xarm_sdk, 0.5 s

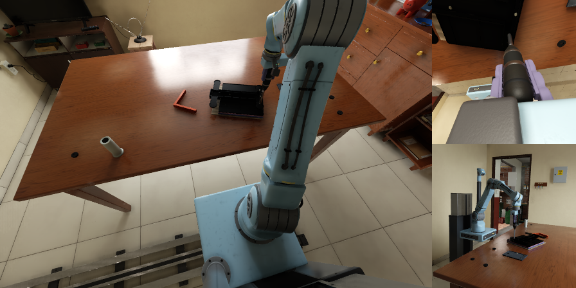R 558 -186 202, 1 0 -100, 0 -100 0, 32. Base. Camera 7 168 636, 52 -13 -84, -24 -97 0
arm.set_servo_cartesian([558.3, -185.6, 202.2, -179.9, -0.6, -0.1])
arm.set_gripper_position(383)
base.move(0.0, 0.0, 0.0)

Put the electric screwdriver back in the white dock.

arm.set_servo_cartesian([558.2, -185.8, 200.6, -180.1, -0.4, -0.1])
arm.set_gripper_position(0)
